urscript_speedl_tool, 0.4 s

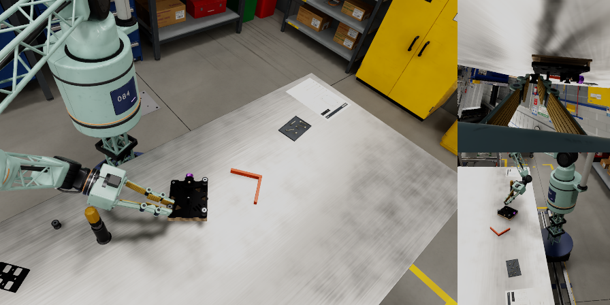R -130 933 524, 92 37 -9, 10 -1 99, 23. Base. Camera 1011, 7 76 64, 100 -9 0

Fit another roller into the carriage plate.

speedl(in_tool([0.019, 0.005, 0.008, 0.00, 0.00, 0.00]), a=5)
rq_move(240)
set_base([0.000, 0.000, 0.000])
